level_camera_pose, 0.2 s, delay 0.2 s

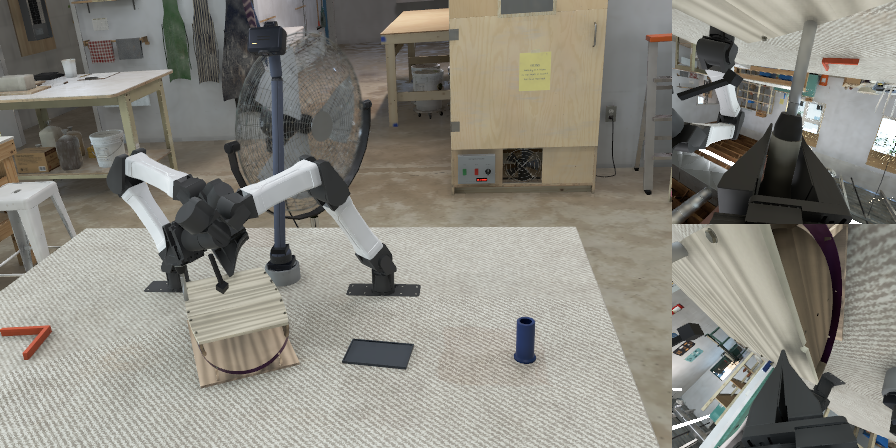R -333 723 1527, 52 68 -53, -8 65 75, 0. L -439 632 1427, -80 27 53, -56 0 -83, 29. Camera 852, -3 37 93, 100 8 0
R417681632552568447492565575000 L390658607420527553444500417029

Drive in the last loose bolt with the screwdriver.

R417681632551568447492565575000 L390658607420527554444500417019
